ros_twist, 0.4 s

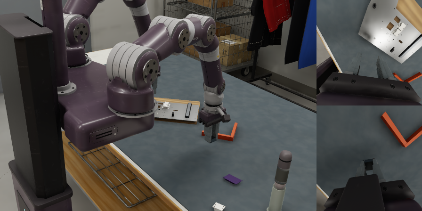R 511 -40 75, 6 1 -100, 100 -1 6, 23. L 455 307 151, 0 -1 -100, 93 -38 0, 46. Base. Camera -416 -932 845, 54 71 -45, 81 -59 2

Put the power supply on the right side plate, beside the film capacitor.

right_twist: {linear: {x: 0.031, y: 0.058, z: 0.005}, angular: {x: -0.08, y: 0.11, z: 0.97}}
right_gripper: {position: 0.017}
left_twist: {linear: {x: 0.000, y: 0.001, z: 0.000}, angular: {x: 0.00, y: 0.00, z: 0.00}}
left_gripper: {position: 0.046}
cmd_vel: {linear: {x: 0.000, y: 0.000}, angular: {z: 0.000}}
